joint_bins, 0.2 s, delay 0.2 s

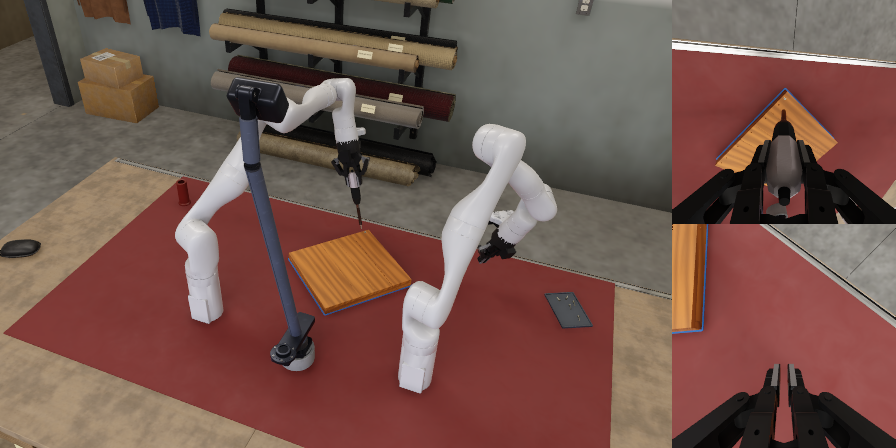R joints -18 35 15 104 -43 53 104, 509 -423 877, 18 38 -91, 70 -70 -16, 8. L joints 28 46 22 55 -31 87 -11, 597 59 995, -13 -24 -96, 7 -97 24, 29. Camera -997 -499 2074, 74 29 -60, 37 -93 1

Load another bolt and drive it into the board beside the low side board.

128 137 143 115 133 131 110 27 129 129 128 130 129 126 128 44
